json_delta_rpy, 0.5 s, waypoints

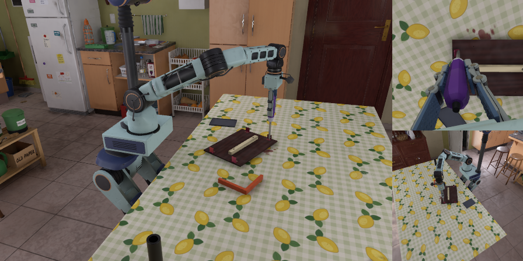R 555 308 171, 1 2 -100, -16 -99 -2, 28. Base. Camera 677 -1083 726, -31 85 -43, 94 33 -3

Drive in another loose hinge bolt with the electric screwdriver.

{"arm": {"position": {"x": 1.6, "y": 0.4, "z": -2.6}, "rotation": {"roll": 0.0, "pitch": 0.1, "yaw": 0.0}, "grip": 0.13}, "base": {"forward": 0.0, "left": 0.1, "turn_left": 0.0}}
